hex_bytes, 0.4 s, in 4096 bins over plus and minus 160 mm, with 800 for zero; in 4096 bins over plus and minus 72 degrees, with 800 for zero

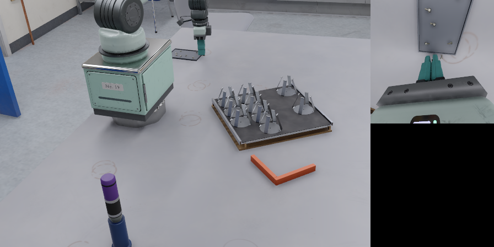R 15 781 1854, 0 100 0, 14 0 99, 6. Camera 812, -4 52 85, 100 7 0

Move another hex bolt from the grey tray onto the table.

7C97EC888802801977FFF
